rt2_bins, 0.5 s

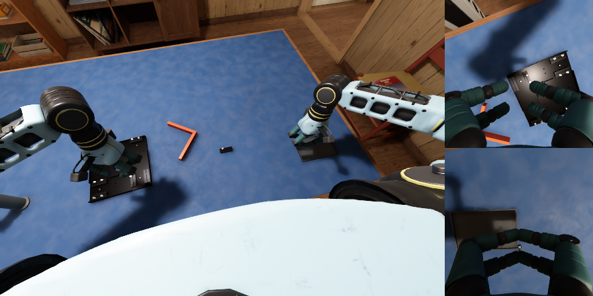R 328 -362 819, -21 2 -98, 6 100 1, 0, tips 19 -4 109, 19 4 109, -19 4 108, -19 -5 108. L 329 232 902, -20 7 -98, 33 94 0, 26, tips 19 21 109, 19 -21 109, -19 -21 109, -19 21 109. Base. Camera 113 -14 1369, 43 -10 -90, -22 -97 0

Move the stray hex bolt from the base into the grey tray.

0 123 107 125 126 128 129 255 128 128 128 128 128 128 128 128 128 128 128 128 128 128 128 128 128 128 195 128 128 128 128 128 128 128 128 128 128 128 128 128 128 128
